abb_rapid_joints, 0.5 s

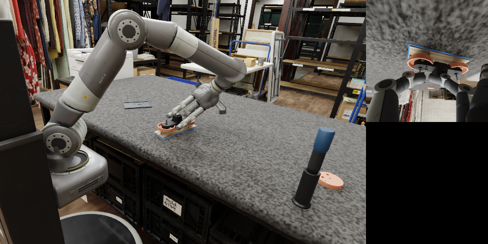R joints 41 27 8 87 -11 113 99, 520 -167 72, -5 62 -78, -100 -9 0, 5, tips 0 -15 158, 30 125 157, 0 13 160, -30 124 157. Torso joints 453. Base. Camera -236 -680 427, 75 53 -40, 60 -80 7
MoveAbsJ [41.3,26.5,7.8,87.1,-11.3,113.0,99.1], vmax, fine, tool0;
g_MoveTo 4.6;
Set_thumb [0.0,-14.9,158.0];
Set_index [30.3,124.6,157.0];
Set_middle [0.0,12.9,160.0];
Set_ring [-30.3,124.3,157.2];
Set_torso [453.0];
Set_base [0.0,0.0,0.0];

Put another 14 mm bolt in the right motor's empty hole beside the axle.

MoveAbsJ [41.2,26.7,8.1,85.9,-12.7,114.6,98.4], vmax, fine, tool0;
Set_thumb [0.0,-14.8,158.1];
Set_index [30.3,124.4,157.5];
Set_middle [0.0,13.1,159.9];
Set_ring [-30.3,124.4,157.1];
